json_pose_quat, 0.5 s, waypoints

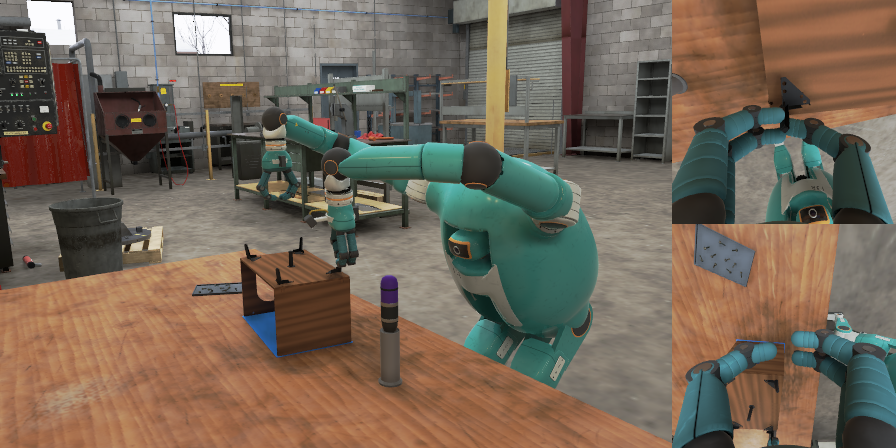R 491 -420 1033, 0 2 -100, -100 0 0, 14, tips 0 -16 129, 12 15 130, -12 15 131. L 549 17 948, -9 -9 -99, -24 -96 11, 0, tips 0 7 129, 12 -7 130, -12 -5 129. Base. Camera 1261 1161 1319, -51 -84 -20, -85 53 -3
{"right": {"position": [0.491, -0.420, 1.033], "rotation": [0.009, -0.706, 0.709, 0.007], "gripper": 0.014, "thumb": [0.000, -0.016, 0.129], "index": [0.012, 0.015, 0.130], "middle": [-0.012, 0.015, 0.131]}, "left": {"position": [0.549, 0.017, 0.948], "rotation": [0.052, 0.990, -0.123, -0.036], "gripper": 0.000, "thumb": [0.000, 0.007, 0.129], "index": [0.012, -0.007, 0.130], "middle": [-0.012, -0.005, 0.129]}, "base": [0.000, 0.000, 0.000]}

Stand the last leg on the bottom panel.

{"right": {"rotation": [0.008, -0.705, 0.709, 0.007]}, "left": {"position": [0.549, 0.015, 0.945], "rotation": [0.062, 0.990, -0.117, -0.041], "thumb": [0.000, 0.004, 0.127], "index": [0.012, -0.005, 0.128], "middle": [-0.012, -0.006, 0.129]}}
